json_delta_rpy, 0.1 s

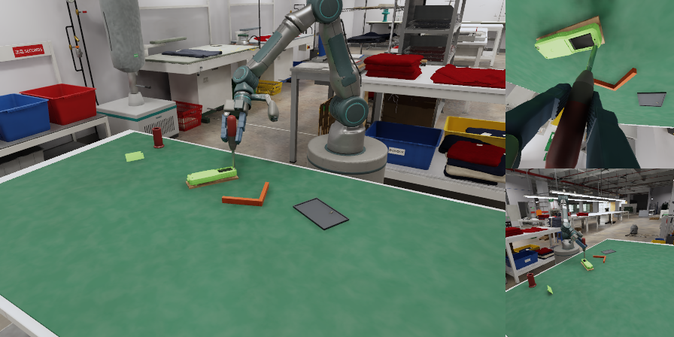R 484 -260 154, 68 23 -70, -34 94 -2, 32. Base. Camera 1449 383 588, -78 -47 -43, -50 86 -2

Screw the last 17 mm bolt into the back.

{"arm": {"position": {"x": 0.4, "y": 0.1, "z": -0.9}, "grip": 0.22}}
